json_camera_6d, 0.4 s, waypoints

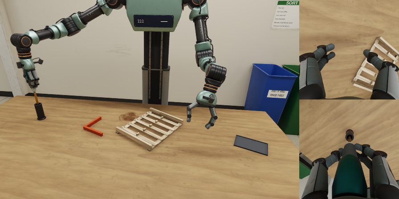R -653 -84 1057, -3 91 42, 82 26 -50, 21, tips 0 -20 145, 12 20 146, -12 17 146. L 222 104 865, -30 95 11, -95 -30 5, 70, tips 0 44 144, 12 -43 145, -12 -43 145. Base. Camera 605, 1 -90 -43
{"right": {"position": [-0.653, -0.084, 1.057], "rotation": [0.568, -0.330, 0.754, 0.822, 0.265, -0.504], "gripper": 0.021, "thumb": [0.000, -0.020, 0.145], "index": [0.012, 0.020, 0.146], "middle": [-0.012, 0.017, 0.146]}, "left": {"position": [0.222, 0.104, 0.865], "rotation": [-0.082, 0.087, -0.993, -0.951, -0.304, 0.052], "gripper": 0.070, "thumb": [0.000, 0.044, 0.144], "index": [0.012, -0.043, 0.145], "middle": [-0.012, -0.043, 0.145]}, "base": [0.000, 0.000, 0.000]}

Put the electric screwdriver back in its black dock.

{"right": {"position": [-0.654, -0.035, 1.082], "rotation": [0.569, -0.329, 0.754, 0.822, 0.266, -0.504], "gripper": 0.006, "thumb": [0.000, 0.003, 0.135], "index": [0.012, 0.001, 0.140], "middle": [-0.012, 0.003, 0.140]}, "left": {"position": [0.222, 0.105, 0.865], "rotation": [-0.082, 0.087, -0.993, -0.951, -0.305, 0.052], "gripper": 0.070, "thumb": [0.000, 0.045, 0.144], "index": [0.012, -0.043, 0.145], "middle": [-0.012, -0.043, 0.145]}, "base": [0.000, 0.000, 0.000]}
